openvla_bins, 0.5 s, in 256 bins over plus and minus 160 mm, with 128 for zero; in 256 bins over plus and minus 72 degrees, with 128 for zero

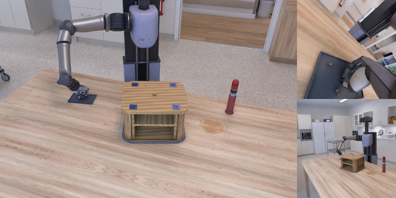R -390 -3 1628, -1 83 56, 68 -40 61, 0, tips 15 35 89, 16 46 90, 6 38 53, -9 36 47. Base. Camera 912, 1 -83 -56

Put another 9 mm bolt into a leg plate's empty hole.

128 126 127 128 128 128 2 128 128 128 128 128 128 128 128 128 128 128 128 128 128 128
